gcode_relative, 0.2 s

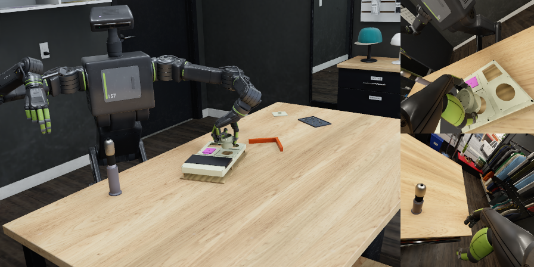R 431 -338 263, 0 -1 -100, 100 0 0, 56, tips 15 11 124, 24 82 126, 6 82 126, -9 40 66, -21 39 59. L 456 330 97, -1 0 -100, 60 80 -1, 44, tips 15 -15 124, 24 -75 125, 7 -73 125, -10 -41 61, -21 -40 55. Base. Camera 2070 -336 731, -89 31 -32, 34 94 -6

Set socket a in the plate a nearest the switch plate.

T1 G91 G1 X0.0 Y0.0 Z0.0 A0.0 B0.0 C0.0 S56.5
T2 G91 G1 X-0.9 Y-0.7 Z-3.3 A-0.5 B-1.0 C0.0 S28.9
